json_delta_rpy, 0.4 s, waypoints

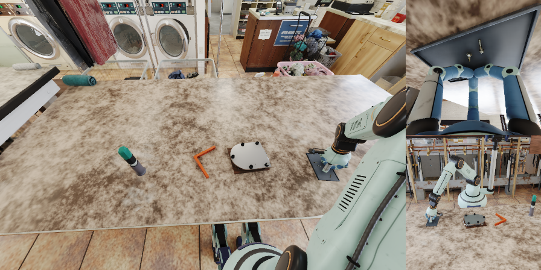R 320 -431 5, -14 -27 -95, 59 -80 14, 0, tips 0 -8 132, 8 5 132, -6 3 131. Base. Camera 57 207 639, 62 -3 -78, -4 -100 0

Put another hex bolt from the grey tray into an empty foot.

{"arm": {"position": {"x": 0.3, "y": 3.6, "z": 21.3}, "rotation": {"roll": 1.0, "pitch": -0.1, "yaw": 0.9}, "thumb": {"thumb_x": 0.0, "thumb_y": 2.4, "thumb_z": -1.5}, "index": {"index_x": -3.6, "index_y": -2.8, "index_z": -3.1}, "middle": {"middle_x": 1.3, "middle_y": -0.7, "middle_z": -0.7}}, "base": {"forward": 0.0, "left": -0.2, "turn_left": 0.0}}
